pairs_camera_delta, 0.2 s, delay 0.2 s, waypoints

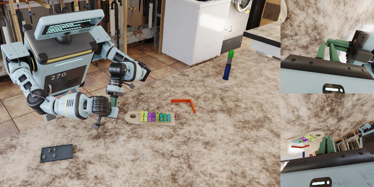R -150 115 1324, 11 30 95, -98 -13 16, 4. L -142 82 1335, -13 99 -3, -26 -6 -96, 16. Base. Camera 915, 3 -85 -53

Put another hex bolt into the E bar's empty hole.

R: position x=+0 y=+0 z=+0 rotation rx=-0.2 ry=+0.1 rz=-0.1 grip=-4 | L: position x=+0 y=+3 z=+2 rotation rx=-3.2 ry=+4.4 rz=+0.6 | base forward=+0 left=+1 turn_left=+0.0
